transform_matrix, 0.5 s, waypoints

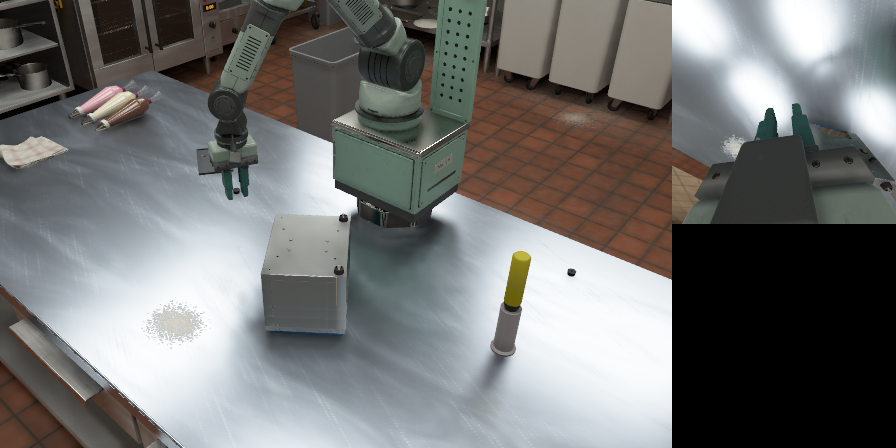R 368 -169 151, -1 -3 -100, -90 44 0, 24. Camera 1136 790 892, -62 -54 -57, -66 75 0
matrix: -0.440 -0.898 -0.015 0.368 -0.897 0.441 -0.032 -0.169 0.035 -0.001 -0.999 0.151; gripper: 0.024

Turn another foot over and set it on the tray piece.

matrix: 0.127 -0.992 0.006 0.299 -0.989 -0.127 -0.072 -0.273 0.072 0.003 -0.997 0.101; gripper: 0.029
